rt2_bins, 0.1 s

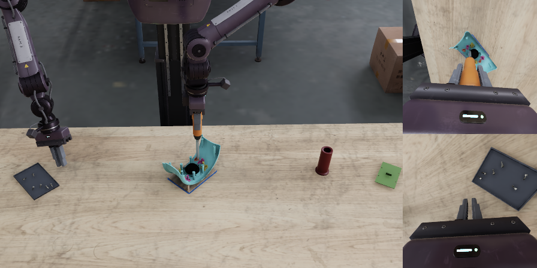R 439 -380 58, 36 19 -92, -18 -95 -26, 9. L 428 89 225, 0 0 -100, 100 0 0, 35. Base. Camera 1567 87 1176, -75 1 -66, 1 100 0

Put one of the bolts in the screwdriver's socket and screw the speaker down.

0 131 111 125 124 141 117 233 128 128 128 128 128 128 255 128 128 128
